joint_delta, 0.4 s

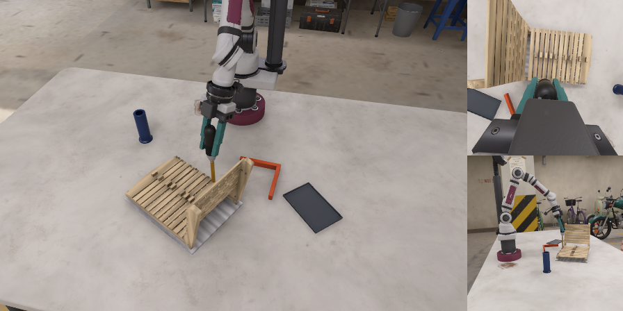R joints -5 14 118 -28 38 37, 400 -9 177, 29 -15 -95, -46 -89 1, 31. Camera 993 191 765, -69 -16 -70, -22 98 -1

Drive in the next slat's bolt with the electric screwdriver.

R500504504501492506469
